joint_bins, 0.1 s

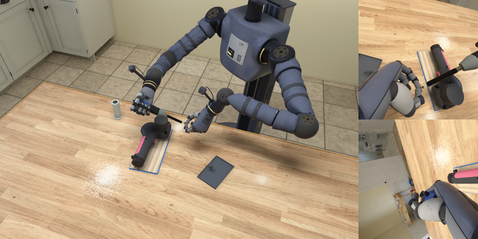R joints 54 12 -49 84 37 -34 156, 695 99 282, 40 86 32, 64 -1 -76, 0, tips 37 64 102, 20 37 70, 6 36 70, -10 34 69, -23 32 67. L joints 64 62 -75 129 43 -65 138, 509 152 144, 27 -71 -65, -69 -61 39, 0, tips 18 -39 107, 19 -51 109, 7 -45 63, -10 -43 56, -22 -42 51. Torso joints 626. Base. Camera 992 856 1016, -38 -60 -70, -84 53 0

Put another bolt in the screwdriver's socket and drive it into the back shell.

128 128 128 128 128 128 128 0 128 128 128 128 128 128 128 128 128 128 128 128 128 128 128 128 127 128 126 130 129 128 0 128 128 128 128 128 128 128 128 128 128 128 128 128 128 128 128 128 128 128
